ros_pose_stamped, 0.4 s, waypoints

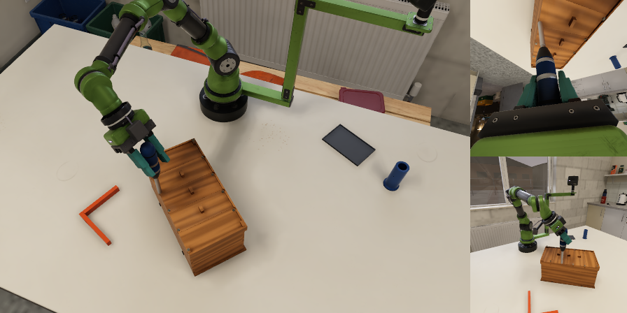R 477 32 290, 16 60 -79, -97 26 0, 38. Camera 871 370 1014, -54 -20 -82, -36 93 1
pose: {position: {x: 0.4771, y: 0.0316, z: 0.2898}, orientation: {x: -0.574, y: 0.751, z: 0.200, w: 0.259}}
gripper: {position: 0.0383}

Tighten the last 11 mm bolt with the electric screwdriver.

pose: {position: {x: 0.4772, y: 0.0316, z: 0.2894}, orientation: {x: -0.574, y: 0.752, z: 0.199, w: 0.257}}
gripper: {position: 0.0283}
